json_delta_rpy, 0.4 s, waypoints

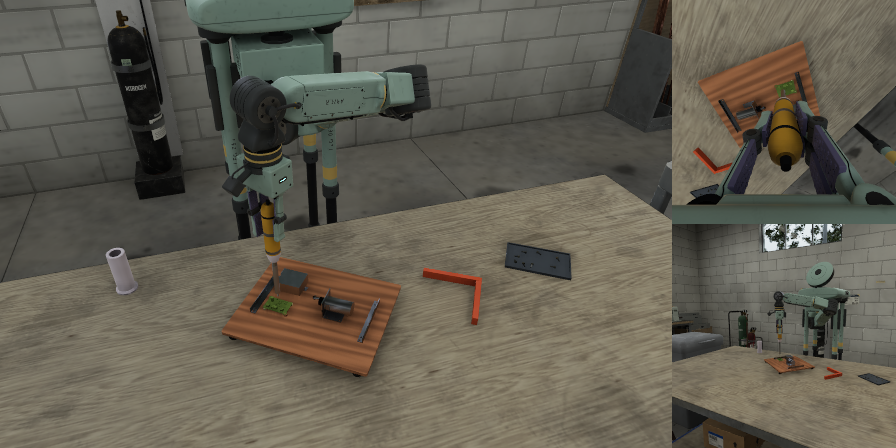R 640 -121 240, -3 0 -100, -83 -56 3, 29. Base. Camera 1392 -207 779, -78 22 -58, 28 96 -1

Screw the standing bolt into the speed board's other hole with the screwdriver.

{"arm": {"position": {"x": -38.0, "y": -16.0, "z": -16.0}, "rotation": {"roll": 0.0, "pitch": 0.9, "yaw": 0.0}, "grip": 0.00}, "base": {"forward": 0.5, "left": 0.0, "turn_left": 0.0}}
